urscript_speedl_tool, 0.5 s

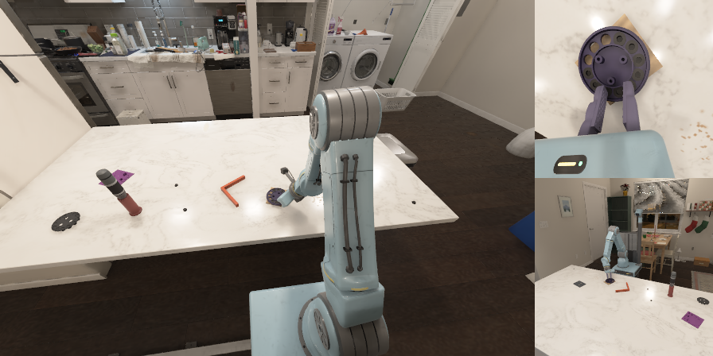R 78 607 504, -39 85 36, 67 -1 74, 24. Base. Camera 1397, 0 70 71, 100 0 0

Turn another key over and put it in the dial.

speedl(in_tool([0.013, 0.009, -0.023, 0.00, 0.00, 0.00]), a=5)
rq_move(185)
set_base([0.000, 0.000, 0.000])
